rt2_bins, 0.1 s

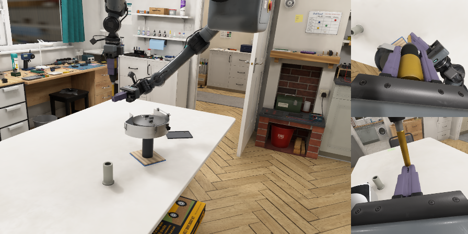R 549 17 260, 26 96 -13, 97 -26 0, 1. L 552 27 393, -1 1 -100, 24 -97 -1, 36. Base. Camera -238 1133 652, 36 -87 -33, -91 -40 6

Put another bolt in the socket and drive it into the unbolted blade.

0 128 128 128 128 128 128 255 128 128 128 128 128 128 181 128 128 128
